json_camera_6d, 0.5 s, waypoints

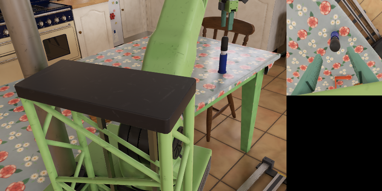R 428 -351 1308, 9 86 50, 19 48 -86, 60. Base. Camera 633, -7 -86 -50
{"arm": {"position": [0.428, -0.351, 1.308], "rotation": [0.977, -0.174, 0.125, 0.195, 0.479, -0.856], "gripper": 0.060}, "base": [0.000, 0.000, 0.000]}

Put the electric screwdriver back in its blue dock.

{"done": true}
